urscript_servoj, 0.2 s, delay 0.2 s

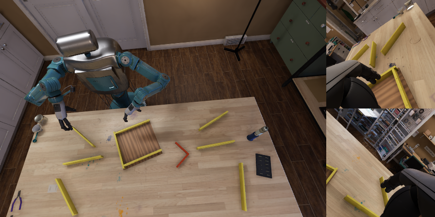R joints 107 14 -56 93 59 -114 63, 543 -56 384, 0 0 -100, 100 0 0, 96, tips 15 -12 123, 21 106 124, 4 106 125. L joints 47 55 -17 119 85 -87 -15, 458 253 188, 0 0 -100, -52 85 0, 96, tips 15 12 123, 21 -106 124, 4 -106 125. Torso joints 230. Base. Camera 921 496 1157, -46 -2 -89, 7 100 -6
servoj([1.8745, 0.2492, -0.9799, 1.6217, 1.0236, -1.9813, 1.0967]) # right
rq_move(0) # right
set_thumb([0.015, -0.012, 0.123]) # right
set_index([0.021, 0.106, 0.124]) # right
set_middle([0.004, 0.106, 0.125]) # right
servoj([0.8172, 0.9643, -0.2961, 2.0784, 1.4825, -1.5215, -0.2652]) # left
rq_move(0) # left
set_thumb([0.015, 0.012, 0.123]) # left
set_index([0.021, -0.106, 0.124]) # left
set_middle([0.004, -0.106, 0.125]) # left
set_torso([0.230])
set_base([0.000, 0.000, 0.0000])

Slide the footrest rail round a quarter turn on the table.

servoj([0.8741, 0.8443, -0.4129, 1.9212, 1.5238, -1.5649, -0.5826]) # left
